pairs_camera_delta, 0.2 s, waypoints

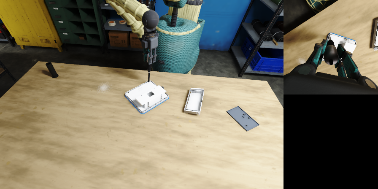R 48 -217 941, 2 69 72, 61 56 -55, 32. Base. Camera 750, -1 -68 -73

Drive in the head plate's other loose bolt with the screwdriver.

position x=+0 y=+0 z=+0 rotation rx=-0.3 ry=-0.1 rz=+0.1 grip=-32
